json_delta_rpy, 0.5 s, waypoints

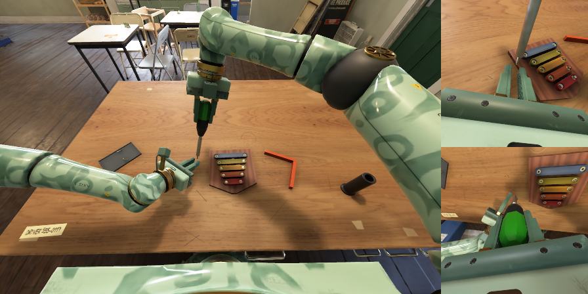R 509 47 234, -29 21 -93, 13 -96 -25, 34. L 446 92 77, 71 -50 -50, -57 -82 1, 13. Base. Camera 166 -1 543, 60 -1 -80, -1 -100 0

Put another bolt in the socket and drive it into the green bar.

{"right": {"position": {"x": -24.9, "y": -42.6, "z": -5.2}, "rotation": {"roll": -10.5, "pitch": -15.4, "yaw": 1.6}, "grip": 0.00}, "left": {"position": {"x": -18.1, "y": 56.8, "z": 9.7}, "rotation": {"roll": -5.6, "pitch": 14.2, "yaw": 9.3}, "grip": 0.07}, "base": {"forward": 0.1, "left": 0.5, "turn_left": 0.0}}
